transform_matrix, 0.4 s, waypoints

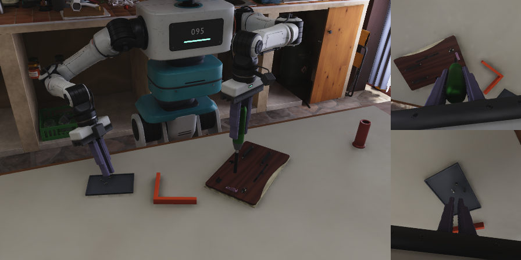R 312 -385 50, 33 18 -93, -56 83 -4, 9. L 515 -35 229, 0 0 -100, 34 -94 0, 32. Base. Camera 1269 -531 774, -77 37 -52, 42 91 2
right matrix: -0.757 -0.563 0.332 0.312 -0.533 0.826 0.183 -0.385 -0.377 -0.039 -0.925 0.050; gripper: 0.009
left matrix: 0.939 0.345 -0.002 0.515 0.345 -0.939 -0.001 -0.035 -0.003 0.000 -1.000 0.229; gripper: 0.032
base: 0.000 0.000 0.000

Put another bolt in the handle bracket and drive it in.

right matrix: -0.848 -0.417 0.326 0.306 -0.390 0.909 0.150 -0.398 -0.359 0.000 -0.933 0.033; gripper: 0.010
left matrix: 0.939 0.345 -0.001 0.514 0.345 -0.939 -0.001 -0.035 -0.002 0.000 -1.000 0.230; gripper: 0.000
